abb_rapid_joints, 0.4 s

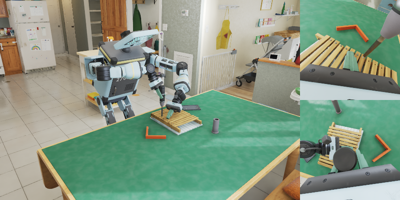R joints 126 21 -93 101 -109 70 -121, 570 -1 218, 46 22 -86, 42 -91 0, 36. L joints 110 30 -110 81 -28 18 -75, 607 23 61, 25 -81 -53, -95 -30 0, 0. Torso joints 389. Base. Camera 1716 -1017 804, -73 57 -37, 62 78 0
T_ROB_R: MoveAbsJ [126.2,21.0,-93.4,100.6,-108.8,70.4,-121.0], vmax, fine, tool0;
T_ROB_R: g_MoveTo 36.5;
T_ROB_L: MoveAbsJ [109.7,30.2,-110.4,81.0,-28.5,18.3,-74.8], vmax, fine, tool0;
T_ROB_L: g_MoveTo 0.0;
Set_torso [389.1];
Set_base [0.0,0.0,0.0];

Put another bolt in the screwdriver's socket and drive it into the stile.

T_ROB_R: MoveAbsJ [126.2,20.7,-93.4,100.6,-108.9,70.5,-120.7], vmax, fine, tool0;
T_ROB_R: g_MoveTo 26.4;
T_ROB_L: MoveAbsJ [109.7,30.1,-110.6,80.9,-28.5,18.3,-74.8], vmax, fine, tool0;
Set_base [0.2,0.0,0.0];
